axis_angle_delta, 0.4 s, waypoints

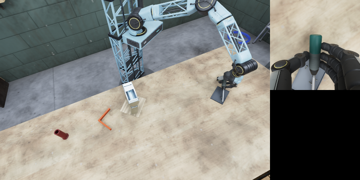R 864 75 62, -12 29 -95, 93 37 0, 25, tips 0 -26 175, 30 23 178, 0 23 177, -30 23 178. Base. Camera 770 -830 970, -42 39 -82, 78 62 -10

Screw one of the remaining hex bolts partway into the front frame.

position: -1.0 -0.2 -0.1; rotation: -0.78 -0.60 -0.18 0.1; gripper: 1.1; thumb: 0.0 2.3 -0.9; index: 0.0 -1.3 -0.4; middle: 0.0 -1.2 -0.3; ring: 0.0 -1.3 -0.4
base: 0.0 0.0 0.0
